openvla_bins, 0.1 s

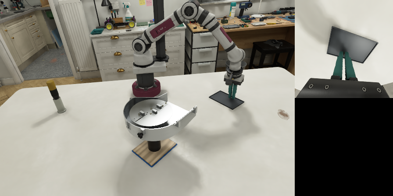R 442 -10 1003, 20 73 65, -74 -31 59, 6. Camera 613, -9 -83 -56

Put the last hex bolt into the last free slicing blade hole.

128 128 128 127 116 120 0
